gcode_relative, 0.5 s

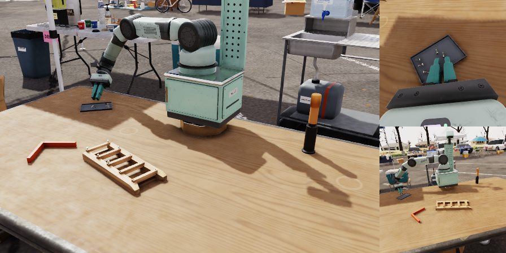R 30 -588 40, 73 25 -64, 32 -95 0, 12. Camera 1232 675 616, -78 -47 -40, -52 86 0

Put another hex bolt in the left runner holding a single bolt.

G91 G1 X32.6 Y9.3 Z-9.1 A0.3 B0.2 C1.2 S12.0
